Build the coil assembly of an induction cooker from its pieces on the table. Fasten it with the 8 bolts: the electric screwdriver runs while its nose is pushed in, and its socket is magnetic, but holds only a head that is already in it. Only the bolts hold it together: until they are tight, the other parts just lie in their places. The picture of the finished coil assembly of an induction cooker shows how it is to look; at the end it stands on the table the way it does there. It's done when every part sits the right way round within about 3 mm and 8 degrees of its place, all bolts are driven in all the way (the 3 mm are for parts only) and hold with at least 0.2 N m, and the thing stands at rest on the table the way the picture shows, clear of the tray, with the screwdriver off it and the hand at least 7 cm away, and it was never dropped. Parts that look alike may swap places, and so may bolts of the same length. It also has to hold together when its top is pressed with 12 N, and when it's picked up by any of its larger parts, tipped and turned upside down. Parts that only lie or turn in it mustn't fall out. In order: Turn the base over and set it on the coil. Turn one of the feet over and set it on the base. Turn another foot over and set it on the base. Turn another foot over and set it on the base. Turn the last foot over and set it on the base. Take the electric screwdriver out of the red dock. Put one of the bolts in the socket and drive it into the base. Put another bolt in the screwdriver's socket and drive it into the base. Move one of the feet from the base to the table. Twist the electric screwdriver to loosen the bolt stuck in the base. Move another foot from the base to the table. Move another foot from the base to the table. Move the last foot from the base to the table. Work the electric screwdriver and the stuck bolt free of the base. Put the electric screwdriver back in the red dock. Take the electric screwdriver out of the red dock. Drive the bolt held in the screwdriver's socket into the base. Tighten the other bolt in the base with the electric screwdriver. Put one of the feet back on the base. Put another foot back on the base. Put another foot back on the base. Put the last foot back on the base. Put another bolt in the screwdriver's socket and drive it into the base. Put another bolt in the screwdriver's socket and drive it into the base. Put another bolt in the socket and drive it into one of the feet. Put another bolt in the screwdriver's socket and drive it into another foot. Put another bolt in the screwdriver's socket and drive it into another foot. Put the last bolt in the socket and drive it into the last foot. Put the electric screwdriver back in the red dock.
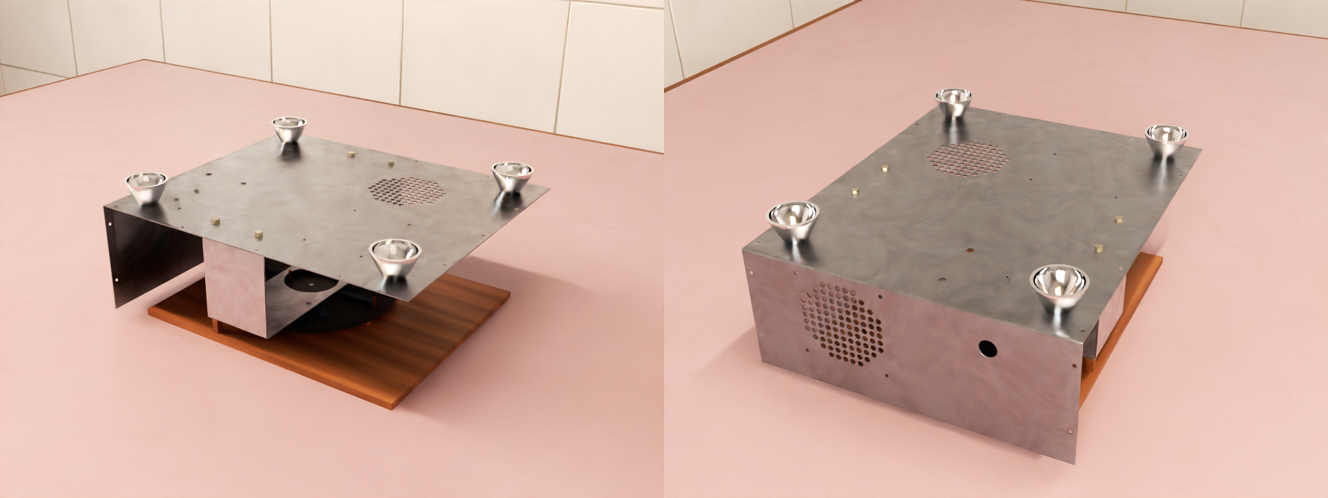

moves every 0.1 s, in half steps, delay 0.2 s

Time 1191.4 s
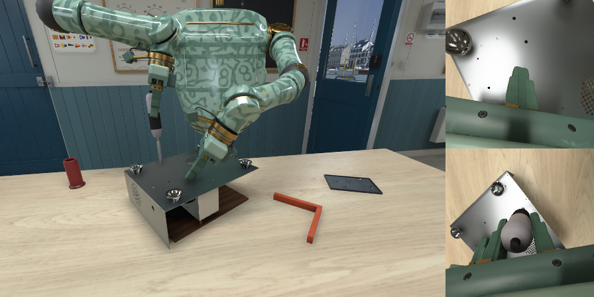C521 R453531394480597483472511595031e393464410 L480564364442581496493500600000e557508422

hold
hold
hold
R498488501492502495500
R498486504
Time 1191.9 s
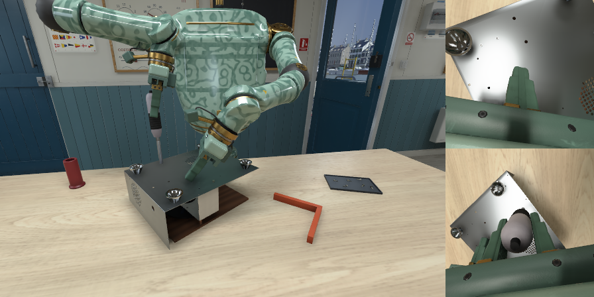C521 R453531394480597483472511595031e392464410 L480564364442581496493500600000e557508422

R496486505491500493500
R495486508
R495486508490502494500
R496486509
hold
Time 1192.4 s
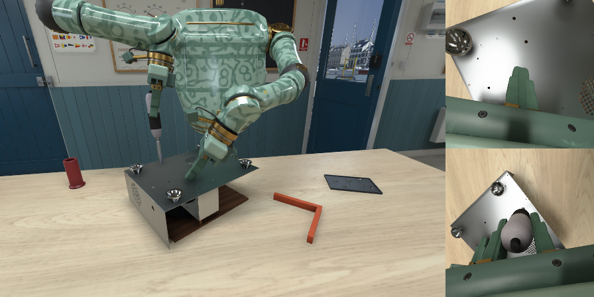C521 R452531395481597482473512595031e391464410 L480564364441581496493499600000e557508422

R497486507492500495500 L507530503
hold
L508528502
hold
hold
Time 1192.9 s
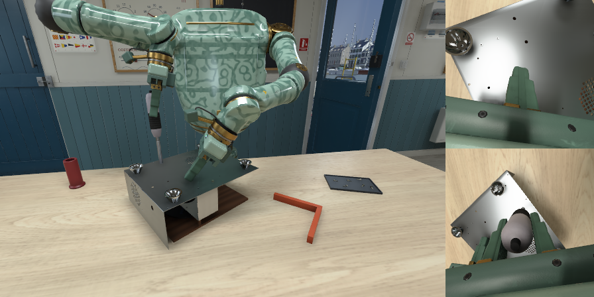C521 R452531395482597482473513595031e391464411 L479564364441581496493499600000e557508422

hold
hold
hold
hold
hold
